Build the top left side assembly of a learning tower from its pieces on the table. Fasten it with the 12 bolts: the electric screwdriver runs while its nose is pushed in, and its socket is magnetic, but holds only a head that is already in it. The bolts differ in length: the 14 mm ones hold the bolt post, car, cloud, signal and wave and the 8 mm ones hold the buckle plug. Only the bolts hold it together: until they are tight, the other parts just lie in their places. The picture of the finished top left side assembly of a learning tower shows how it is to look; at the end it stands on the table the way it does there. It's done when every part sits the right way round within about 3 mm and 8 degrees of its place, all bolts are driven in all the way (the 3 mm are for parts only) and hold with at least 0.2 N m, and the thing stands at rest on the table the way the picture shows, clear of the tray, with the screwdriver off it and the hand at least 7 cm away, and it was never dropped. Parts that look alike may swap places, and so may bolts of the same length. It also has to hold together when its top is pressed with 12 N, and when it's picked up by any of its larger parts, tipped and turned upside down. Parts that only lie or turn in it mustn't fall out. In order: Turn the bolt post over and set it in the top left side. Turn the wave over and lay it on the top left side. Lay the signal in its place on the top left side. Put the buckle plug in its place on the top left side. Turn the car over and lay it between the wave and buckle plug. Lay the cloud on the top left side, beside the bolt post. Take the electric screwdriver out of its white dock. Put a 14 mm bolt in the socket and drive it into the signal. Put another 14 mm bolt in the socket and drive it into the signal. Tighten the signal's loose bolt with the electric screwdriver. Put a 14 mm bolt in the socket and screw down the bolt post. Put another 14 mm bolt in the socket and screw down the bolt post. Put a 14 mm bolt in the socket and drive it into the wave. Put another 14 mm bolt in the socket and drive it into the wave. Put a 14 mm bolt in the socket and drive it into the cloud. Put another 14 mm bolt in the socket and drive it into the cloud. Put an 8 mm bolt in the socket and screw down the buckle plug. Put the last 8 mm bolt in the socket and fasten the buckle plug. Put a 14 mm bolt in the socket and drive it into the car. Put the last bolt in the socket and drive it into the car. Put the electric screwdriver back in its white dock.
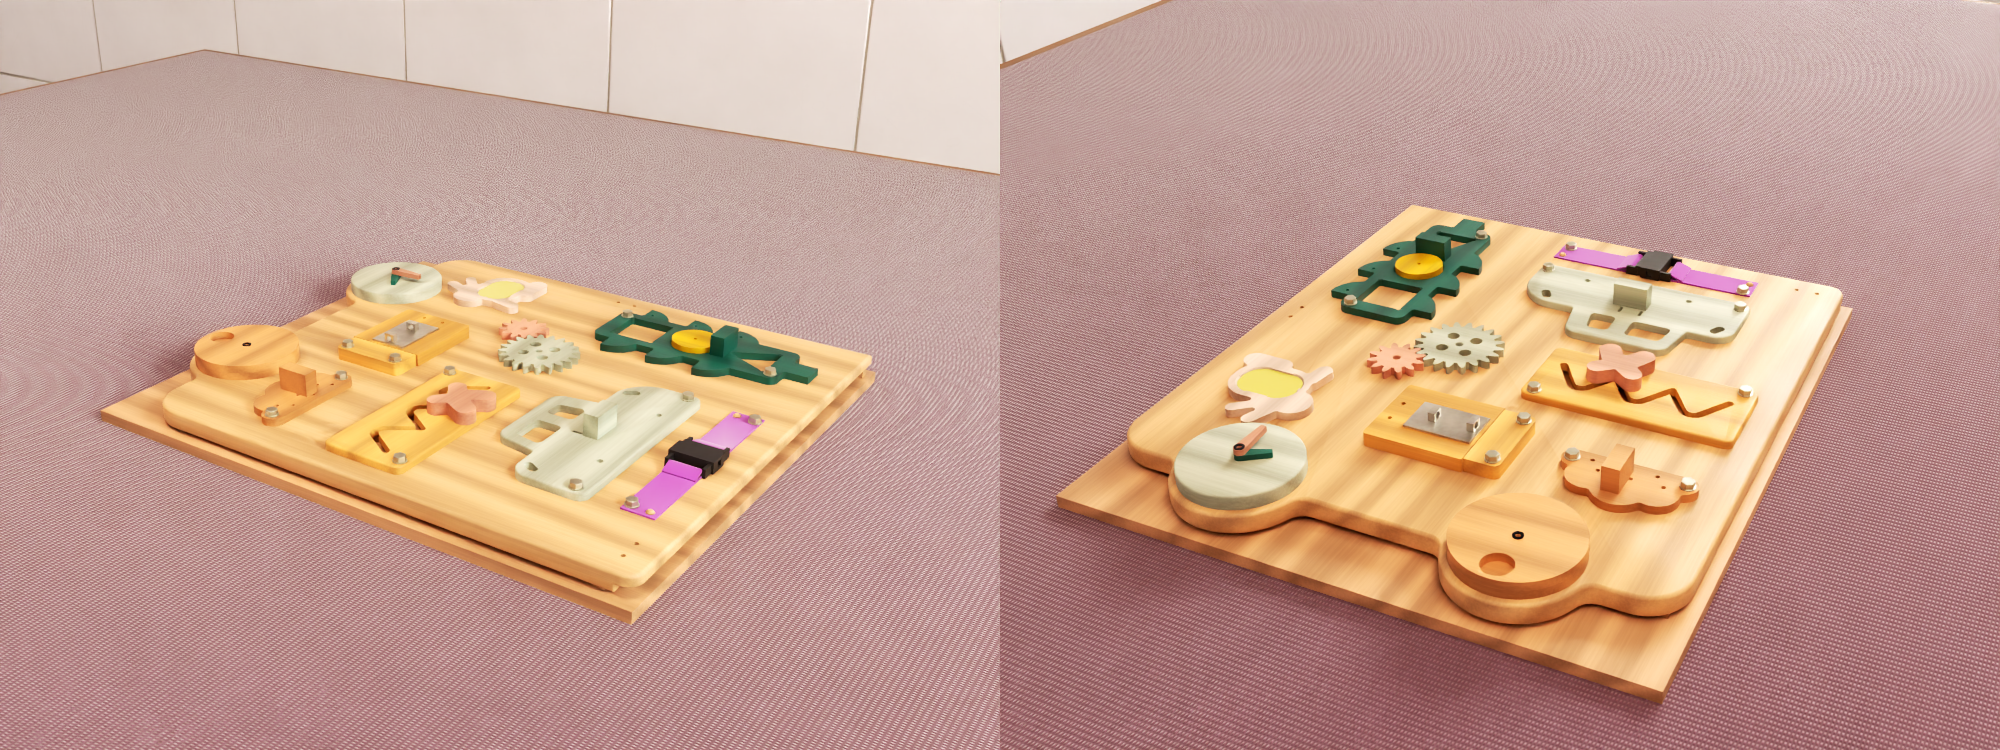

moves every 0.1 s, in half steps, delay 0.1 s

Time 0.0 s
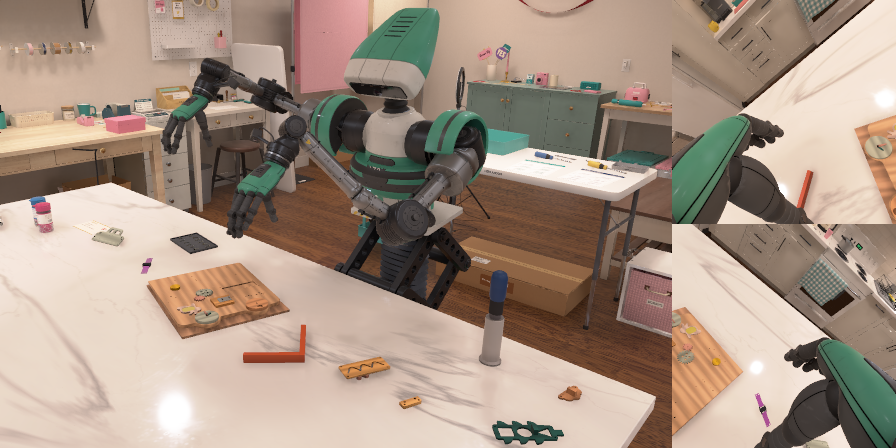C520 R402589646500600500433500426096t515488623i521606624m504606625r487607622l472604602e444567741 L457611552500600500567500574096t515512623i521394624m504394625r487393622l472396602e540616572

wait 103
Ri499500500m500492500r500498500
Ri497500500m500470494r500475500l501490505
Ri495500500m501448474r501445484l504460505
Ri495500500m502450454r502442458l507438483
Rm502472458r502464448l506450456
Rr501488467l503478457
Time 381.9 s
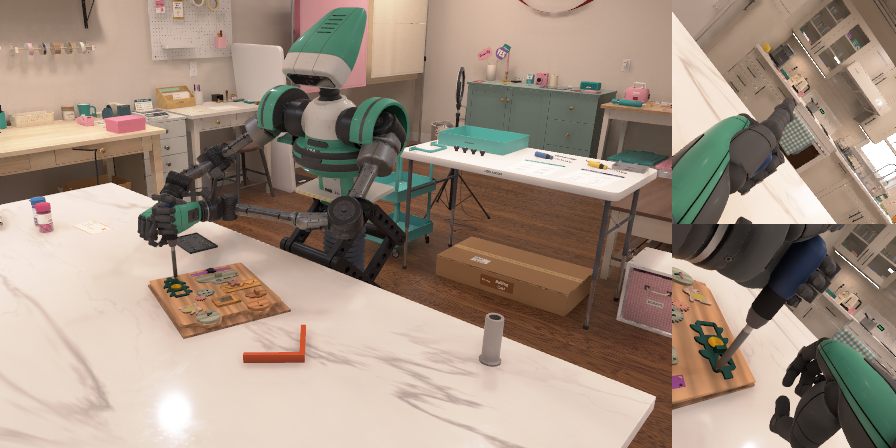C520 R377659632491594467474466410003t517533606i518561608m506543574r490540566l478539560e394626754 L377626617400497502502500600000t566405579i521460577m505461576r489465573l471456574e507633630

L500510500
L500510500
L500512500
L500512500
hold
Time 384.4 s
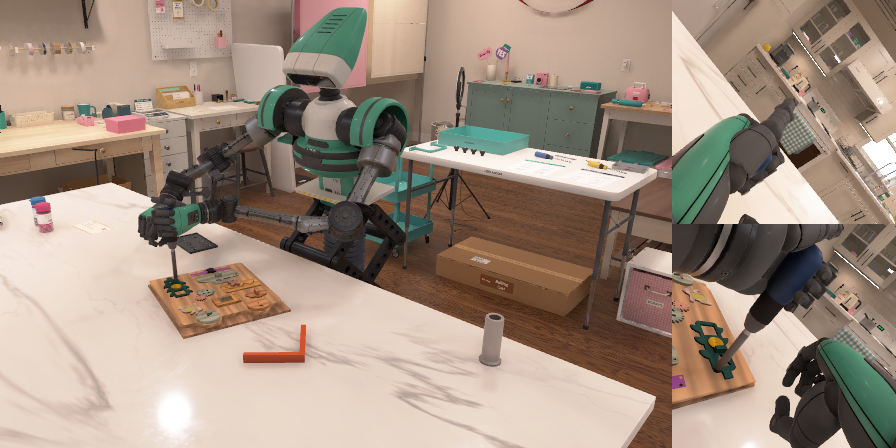C520 R377659632491594467474465410003t517533606i518561608m506543574r490540566l478539560e394626754 L377628618400498502502501600000t566405579i521460577m505461576r489465573l471456574e508638635

hold
hold
hold
L500514500
hold
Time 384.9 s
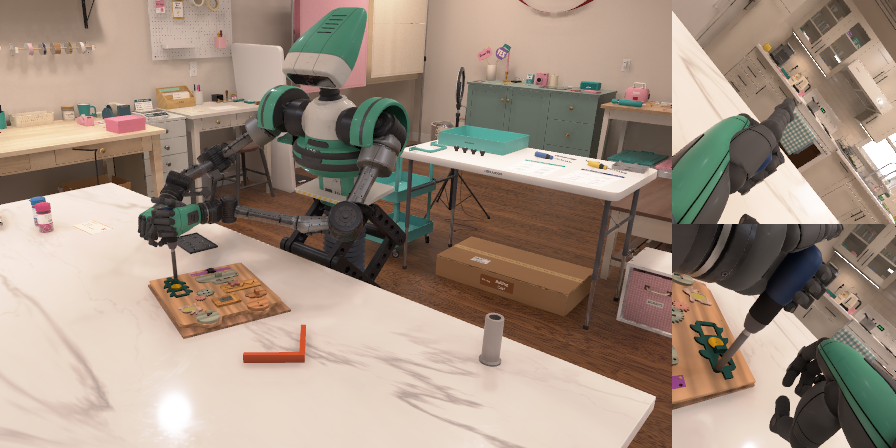C520 R377659632491594467474465410003t517533606i518561608m506543574r490540566l478539560e394626754 L377628618400498502502501600000t566405579i521460577m505461576r489465573l471456574e508638635

hold
hold
hold
hold
hold
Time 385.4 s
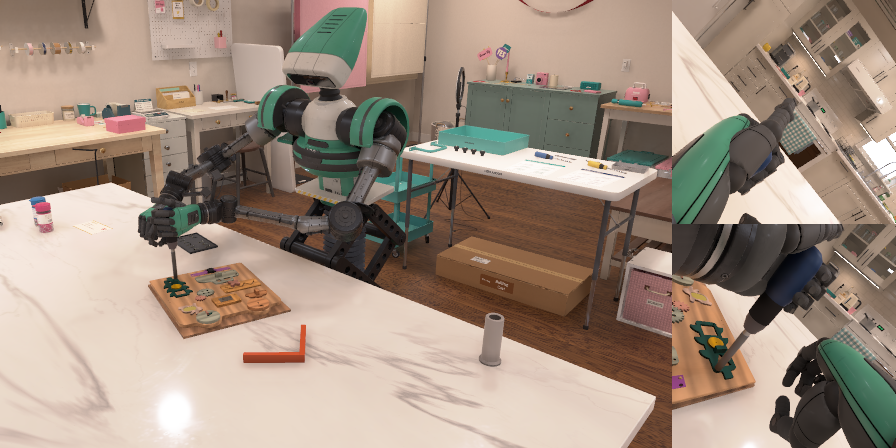C520 R377659632491594467474465410003t517533606i518561608m506543574r490540566l478539560e394626754 L377628618400499502502501600000t566405579i521460577m505461576r489465573l471456574e508638635

L501510497502498504500
L503506496502496504500
L503500496502494504500
L503494496501492502500
L502490499501494502500
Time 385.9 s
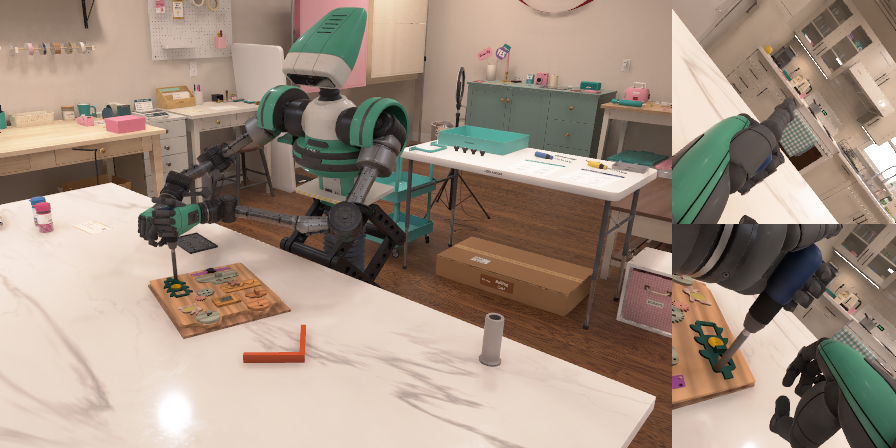C520 R377659632491594467474466410003t517533606i518561608m506543574r490540566l478539560e394626754 L377627617400498500500501600000t566405579i521460577m505461576r489465573l471456574e507638636

L500486500
L501484502
L501486502
L501496502500498500500
hold
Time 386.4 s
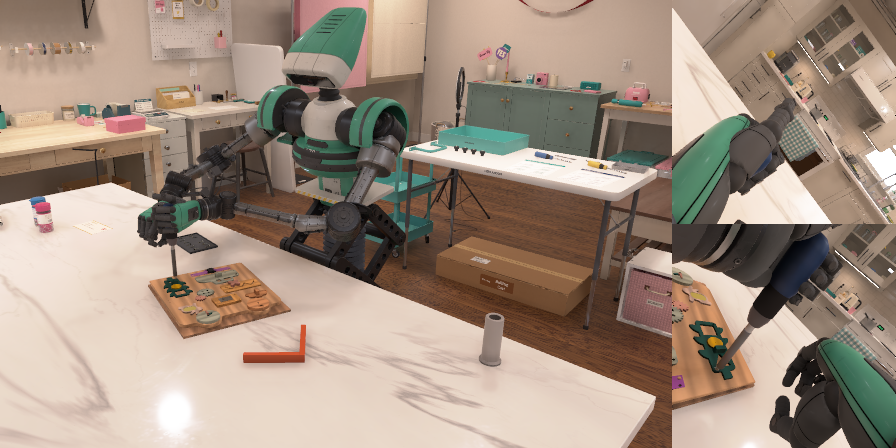C520 R377659632491594467474466410003t517533606i518561608m506543574r490540566l478539560e394626754 L377625617400497497497500600000t566405579i521460577m505461576r489465573l471456574e506638636

L500500500
L502496499
L502484499
L500474500
L501472502
